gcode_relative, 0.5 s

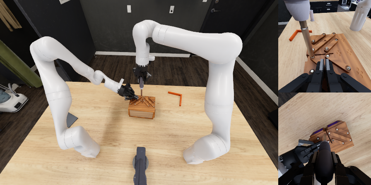R 434 17 1084, -1 1 -100, -50 -87 -1, 29. L 414 62 923, -15 -87 -47, -98 17 0, 4. Camera -84 4 1581, 64 4 -77, 6 -100 0

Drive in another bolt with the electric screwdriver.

T1 G91 G1 X-0.1 Y1.0 Z-7.7 A0.0 B0.0 C0.0 S19.4
T2 G91 G1 X0.0 Y0.0 Z0.0 A0.0 B0.0 C0.0 S5.1
